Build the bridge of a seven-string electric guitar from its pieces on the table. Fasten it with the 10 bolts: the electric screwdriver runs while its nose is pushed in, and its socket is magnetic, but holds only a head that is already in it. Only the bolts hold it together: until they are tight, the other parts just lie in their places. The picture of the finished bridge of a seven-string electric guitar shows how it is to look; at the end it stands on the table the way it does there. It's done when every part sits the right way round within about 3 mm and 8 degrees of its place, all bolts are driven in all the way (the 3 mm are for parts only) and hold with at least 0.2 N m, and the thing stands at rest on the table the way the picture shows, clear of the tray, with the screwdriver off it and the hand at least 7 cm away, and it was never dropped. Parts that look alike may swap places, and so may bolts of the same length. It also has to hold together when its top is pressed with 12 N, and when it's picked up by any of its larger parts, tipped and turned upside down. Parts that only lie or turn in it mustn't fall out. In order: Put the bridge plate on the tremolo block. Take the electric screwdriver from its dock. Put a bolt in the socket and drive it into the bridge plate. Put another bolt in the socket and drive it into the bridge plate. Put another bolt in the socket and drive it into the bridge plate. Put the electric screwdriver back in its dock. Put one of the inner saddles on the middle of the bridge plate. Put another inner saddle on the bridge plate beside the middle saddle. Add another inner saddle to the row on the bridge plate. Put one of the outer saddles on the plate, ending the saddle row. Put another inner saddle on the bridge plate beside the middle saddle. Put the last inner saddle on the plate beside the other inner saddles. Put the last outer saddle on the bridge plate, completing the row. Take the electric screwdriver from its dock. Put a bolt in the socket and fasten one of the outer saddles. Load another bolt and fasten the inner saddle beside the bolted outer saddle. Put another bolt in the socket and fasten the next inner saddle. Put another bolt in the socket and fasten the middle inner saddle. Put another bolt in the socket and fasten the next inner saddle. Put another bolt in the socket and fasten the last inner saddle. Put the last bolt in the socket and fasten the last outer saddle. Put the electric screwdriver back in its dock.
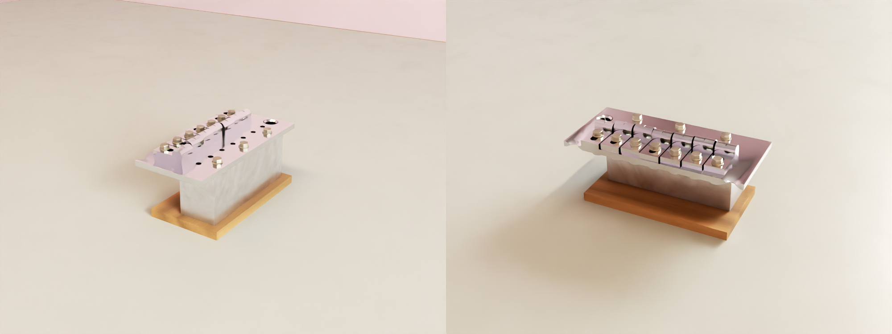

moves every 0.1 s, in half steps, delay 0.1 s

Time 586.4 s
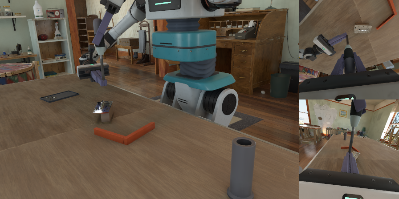C518 R457560479543516411410501457001e444528608 L452523478451587490518499402034e522479420

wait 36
R500498500500500500514
R500498500500500500511
hold
hold
hold
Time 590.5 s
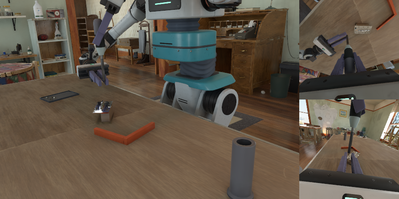C518 R456560478543516411410501457016e444528608 L452523478452587490518499402034e522479420

R500502500
hold
R499502503
R496502508 L500496500
R491500511502500499504 L499492498
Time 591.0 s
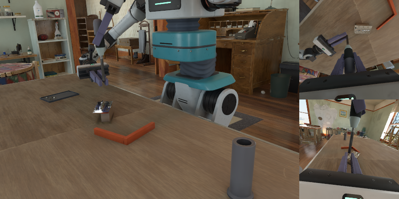C518 R456560479543516411410501457013e444528609 L452523478451587490518499402034e522479420

R487500516504500499503 L501488497
R479498522509502499500 L498486487501496497500
R466500528516502499500 L493490471499490496500
R456502532526504499500 L487496453498484494500
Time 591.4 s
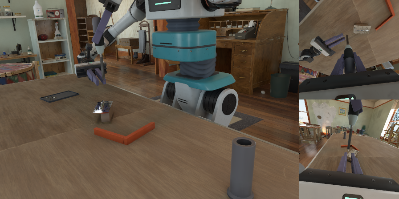C518 R452560483542520412409504458016e443525611 L452521475453588489520499402034e522478420

R446504534535506498503 L485502438499476491500
R439506534541508496500 L483514425498470489500
R429508534545510496505 L479528413497468488500
R424510534549514498500e468436485 L482540416497468488500
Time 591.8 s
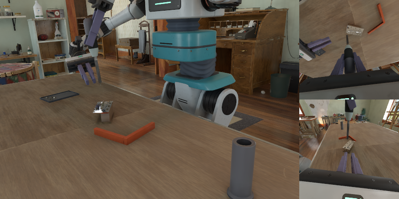C518 R440561490538543418408516465020e438513613 L448524461463591480538495408034e523478420

R424512534552516499500 L488544429498472489500
R426512533550518500500 L491538448498478494500
R428510532549520501500 L491528465498486497500e495504503
R426508533548522504500 L494520480498492497500
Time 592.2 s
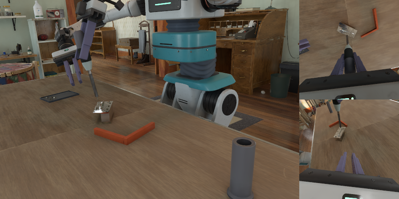C518 R421563499529573438405528488021e431499607 L445533446475593472556490417034e522482420

R421508534547522505504 L497512492
R423512533548524506500 L501506497
R428518532546524507500 L500500500
R434526530544526511497
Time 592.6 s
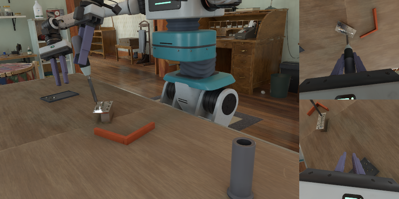C518 R405566506517592464404523515025e426493596 L444535444476593471557490418034e522482420

R437534528542526512500
R446538524539524512500
R459542518532520512500
R471540515524516510500
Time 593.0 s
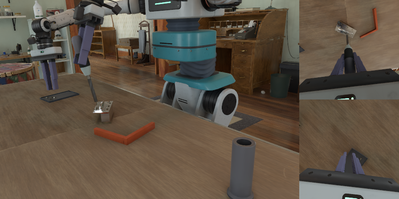C518 R393574511504599490407508537022e424491582 L444535445476593471557490418034e522482420

R482536512517512508500
R487526506512508507500
R494516502
R497508499
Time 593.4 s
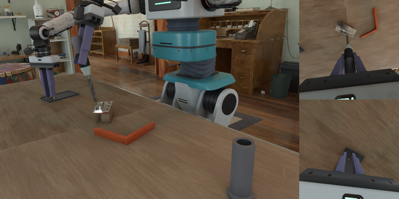C518 R390580513500600499410500543022e424493577 L444535445476593471557490418034e522482420

hold
R502500499
hold
hold
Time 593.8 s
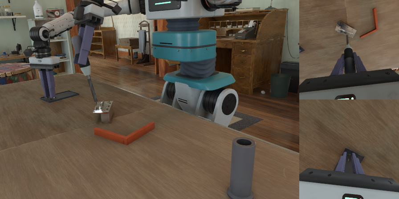C518 R390581512500600499410500543022e424493576 L444535445476593471557490418034e522482420

hold
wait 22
R500500500500500500497
R500502500 L503500501
R500504500500500500507 L503504501
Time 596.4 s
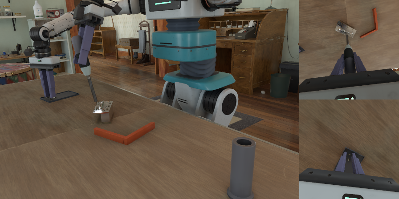C518 R390581512500600499410500543022e424493576 L444535445476593471557490418034e522482420

R502508499502498499500 L503506501
R502512499 L503506501
R503514501 L502506499
R501512502 L500506500
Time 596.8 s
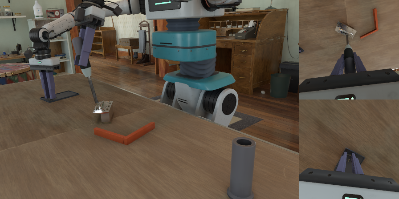C518 R390582512500600500409500542019e424494575 L445537445476593471557490418034e522483420

R501508502
R499506503500500500481 L497502499
hold
L497500499498500501500
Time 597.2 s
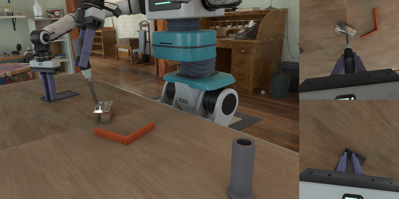C518 R390584512500600500409500542019e424495575 L444538445476593471557490418034e522484420

L503496501498500504500
L507494500498500508500
L518494498500500514500
L528494498500500522500
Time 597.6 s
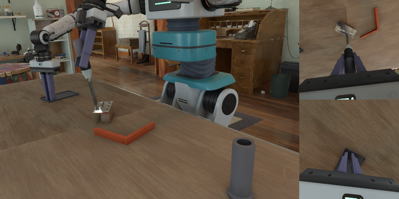C518 R390584513500600500409500542013e424495575 L446538444472591471557491418034e525485417

L528496498499500520500
L522496500500500514500
hold
L503498501
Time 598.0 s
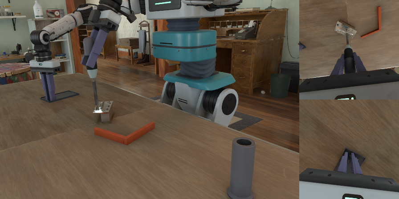C518 R390584513500600500409500542013e424495575 L451537444459587471557500418034e533487412

hold
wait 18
R500500500
R500496500 L501500502
R502492503
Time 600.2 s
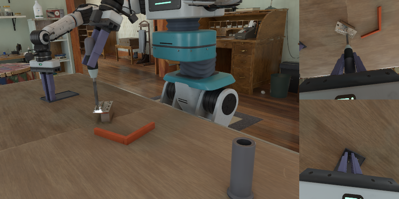C518 R390584513500600500409500542013e424495575 L451537444460587471558500418034e533487413

R507488510 L501500502
R511490519 L501500502
R517494529 L501502502
R519498535 L501502502
